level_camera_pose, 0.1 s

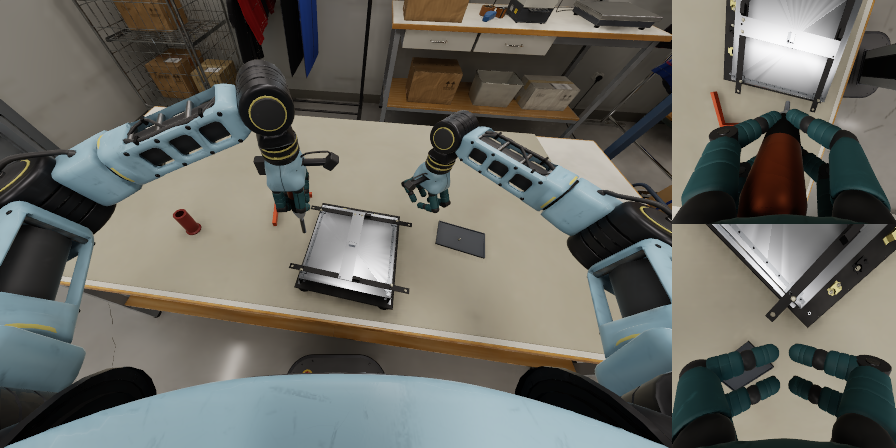R 238 485 407, 1 100 0, -54 0 84, 8, tips 19 -12 109, 19 12 109, -19 12 109, -19 -12 109. L -82 364 307, 4 100 7, 0 7 -100, 4, tips 21 10 128, 19 -10 129, -19 -2 129, -19 8 130. Base. Head 0 55. Camera 630, 0 82 57, 100 0 0
R560621352501600500446500584008t500500500i500500500m500500500r500500500 L480591327504600507500507400004t500500500i500500500m500500500r500500500 B500500500 E500500

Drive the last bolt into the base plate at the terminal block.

R560621352500600500446500584008t500500501 L480591327503600507500507400000t497485492i500526484m500526481r500469479 B493451499
